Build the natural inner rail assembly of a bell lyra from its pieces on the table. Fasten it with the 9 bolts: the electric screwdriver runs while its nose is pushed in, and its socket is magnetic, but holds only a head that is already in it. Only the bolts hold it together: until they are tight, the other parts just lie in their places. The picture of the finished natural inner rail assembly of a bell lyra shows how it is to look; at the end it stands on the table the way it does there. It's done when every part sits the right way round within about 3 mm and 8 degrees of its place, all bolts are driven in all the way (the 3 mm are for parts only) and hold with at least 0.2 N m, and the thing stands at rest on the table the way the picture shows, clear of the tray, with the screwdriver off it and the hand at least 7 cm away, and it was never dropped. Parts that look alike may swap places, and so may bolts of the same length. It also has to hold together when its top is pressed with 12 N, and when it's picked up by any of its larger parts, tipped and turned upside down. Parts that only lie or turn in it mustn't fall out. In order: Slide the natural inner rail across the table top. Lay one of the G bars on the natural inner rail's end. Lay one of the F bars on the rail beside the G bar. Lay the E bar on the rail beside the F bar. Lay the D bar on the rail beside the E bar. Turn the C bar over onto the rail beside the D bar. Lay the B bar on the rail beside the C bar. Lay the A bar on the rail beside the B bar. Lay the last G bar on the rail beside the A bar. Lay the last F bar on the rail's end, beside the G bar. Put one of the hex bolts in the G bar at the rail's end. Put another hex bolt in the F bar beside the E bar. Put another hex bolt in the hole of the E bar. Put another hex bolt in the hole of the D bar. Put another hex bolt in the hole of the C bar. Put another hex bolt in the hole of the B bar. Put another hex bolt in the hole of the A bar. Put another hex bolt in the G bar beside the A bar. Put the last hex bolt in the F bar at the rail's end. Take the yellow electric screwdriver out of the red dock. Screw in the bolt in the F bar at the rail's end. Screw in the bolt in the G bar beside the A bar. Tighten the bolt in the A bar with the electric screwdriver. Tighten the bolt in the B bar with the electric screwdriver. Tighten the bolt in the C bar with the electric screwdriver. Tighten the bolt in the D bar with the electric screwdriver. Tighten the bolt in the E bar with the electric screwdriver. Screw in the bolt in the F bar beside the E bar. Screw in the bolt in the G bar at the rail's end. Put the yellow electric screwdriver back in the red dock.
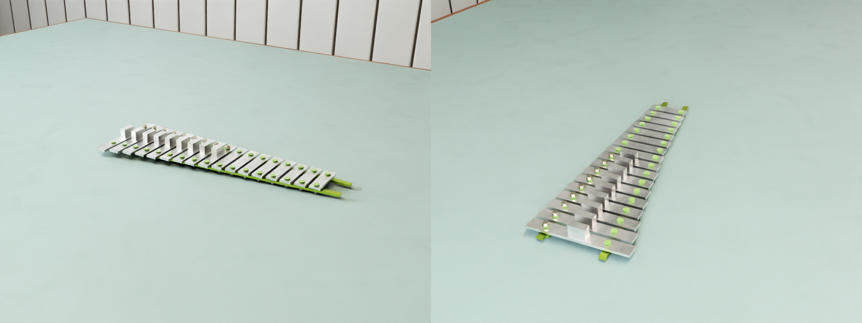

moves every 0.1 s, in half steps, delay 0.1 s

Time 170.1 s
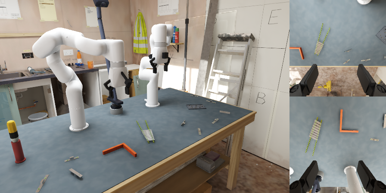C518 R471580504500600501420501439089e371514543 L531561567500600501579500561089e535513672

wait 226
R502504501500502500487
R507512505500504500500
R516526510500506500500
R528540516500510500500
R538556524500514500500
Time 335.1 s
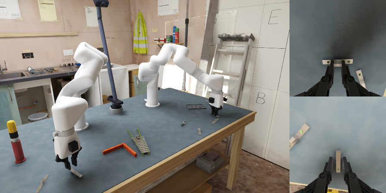C518 R418640439500600499561500579024e436530532 L636647591501600500545500411018e540540599

L500482500500500500491
L496468499
L491460495500504500500
L479456488500508500500
L460462481502514501500
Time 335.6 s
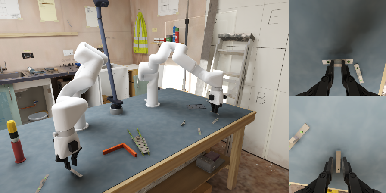C518 R418640439500600500561500579024e436530532 L634639590501600500543499410017e536535602

L443472469502522501500
L429484462502526501500e445476517
L417494458500530500500
L408498454499534502500
L408500454502534501500e446478527
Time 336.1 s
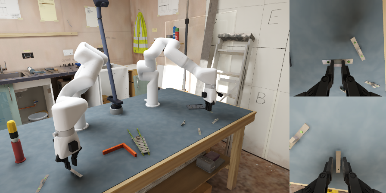C518 R418640439500600500561500579024e436530532 L615634581501600500520499402017e521527608

L407500452502532501500
L407502452500532500500
L406502454500534500500
L405502451499534502500e462488529
L405500451499534502500
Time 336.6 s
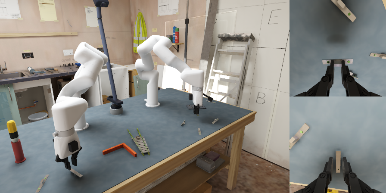C518 R418640439500600500561500579024e436530532 L589634568501600500488500401017e509522617

L405500451500534500500
L407500452502534501500
L407500452502534501500
L409498451500534500500
L405500451500534500500e477502511
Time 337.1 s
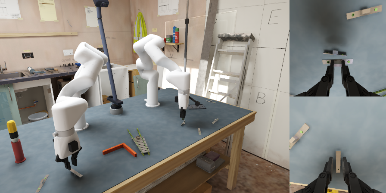C518 R418640439500600500561500579024e436530532 L564634554501600500457500410017e502520624

L409500452500534500500
L405500451499534502500
L409502452499532502500e479508499
L408502454500534500500
L404500453500536500500
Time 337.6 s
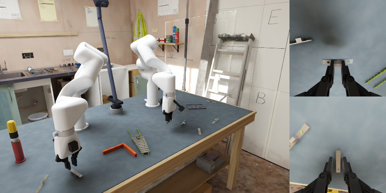C518 R418640439500600499561500579024e436530532 L538634541500600500430500429017e496522624

L407500452500534500500
L408502454500532500500e475518487
L406500454499532502500
L407500452499534502500
L411502451498534499500e475526480
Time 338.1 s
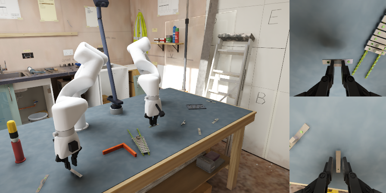C518 R418640439500600499561500579024e436530532 L512634528500600500411500455017e490527620

L414506456500530500500
L428512464499524502500
L449516471499518502500
L470522483500512500500
L483520489498508499500
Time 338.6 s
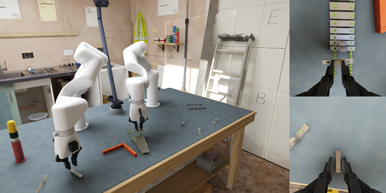C518 R418640439500600499561500579024e436530532 L492637518500600500403500477017e485534615

L495518496
L501512498
hold
hold
hold
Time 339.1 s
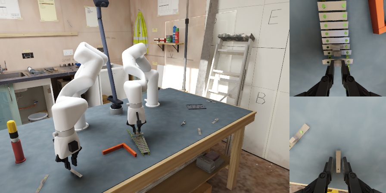C518 R418640439500600499561500579024e436530532 L491641517500600499402500480017e485535614

hold
L500500500
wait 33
L500504500
L500508500
L500514500
L498516499
L497516501e491510497
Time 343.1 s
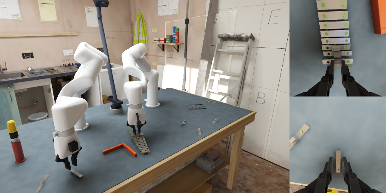C518 R418640439500600499561500579024e436530532 L491643517500600499402500480017e484536613

L500508500
L500504500
hold
hold
hold
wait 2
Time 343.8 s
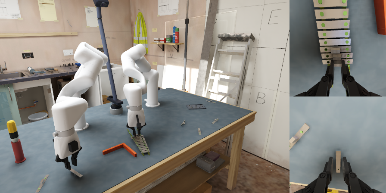C518 R418640439500600499561500579024e436530532 L491645517500600499402500480017e483537613

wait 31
L500502500
L500504500
hold
L500504500500500500514
L500504500500500500507
hold
hold
hold
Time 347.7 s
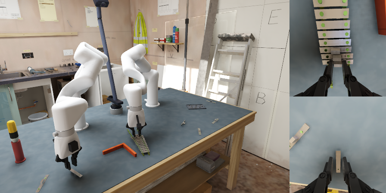C518 R418640439500600499561500579024e436530532 L491645517500600499402500480024e483538612

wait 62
L500498500
L500496500
L500490500
L500482500
L504474501
L513468507502496501500
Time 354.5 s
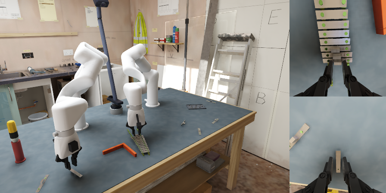C518 R418640439500600500561500579024e436530532 L491642517500600499402500480024e484536614

L525466513502492501503
L543468522500486500500
L557478531500482500500
L571488538500478500500e515474522
L582496544500474500500
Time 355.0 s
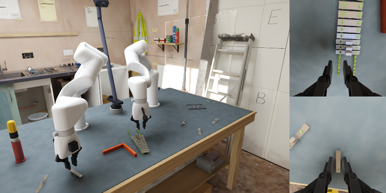C518 R418640439500600500561500579024e436530532 L502635523500600499405499468027e489528620

L585498547500474500500
L591498548501472498500
L589500549503472499500e521482514
L587500548502472501500
L589500547500472500500
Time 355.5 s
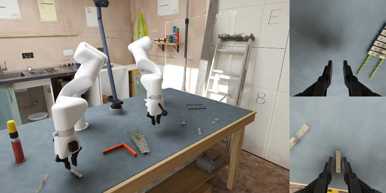C518 R418640439500600500561500579024e436530532 L526634536500600500417500445027e496522624

L591500548500472500500e520488509
L585500547500474500500
L587500548501472498500
L589500549501472498500
L584502545500474500500
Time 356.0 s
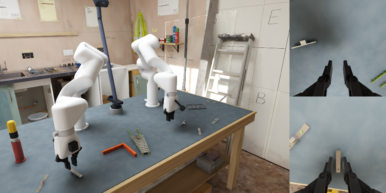C518 R418640439500600500561500579024e436530532 L550634549500600499435500424027e502519626

L578508543500476500500e514502486
L561514532500480500500
L548520526500484500500
L531518515500490500500
L514518509
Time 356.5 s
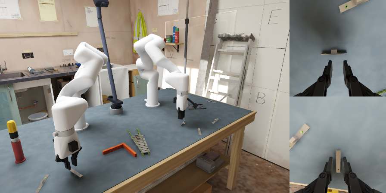C518 R418640439500600499561500579024e436530532 L568638559500600499450499413027e505520621

L508514503
L500510500
hold
hold
hold
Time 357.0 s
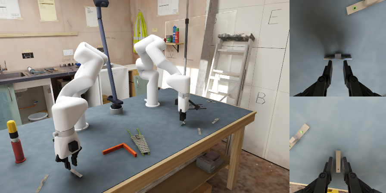C518 R418640439500600499561500579024e436530532 L569640560500600499451500413027e506521620

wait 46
L503502497
L508504494
L513508492497500501500
L518510492
L518514492497500501500
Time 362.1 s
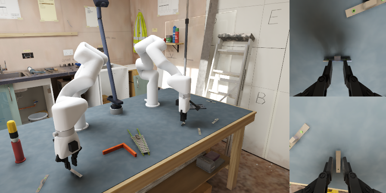C518 R418640439500600499561500579024e436530532 L572642558500600499451499413027e507523617

L516516491
L512518496
L505516498497500501500
L503514499
L502510501
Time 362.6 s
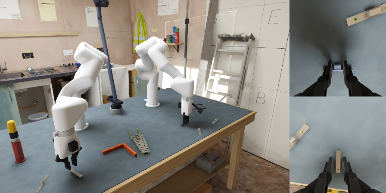C518 R418640439500600499561500579024e436530532 L575646557499600497451497413027e509525612

L496508499
L502506501
hold
hold
L498500499500500500489
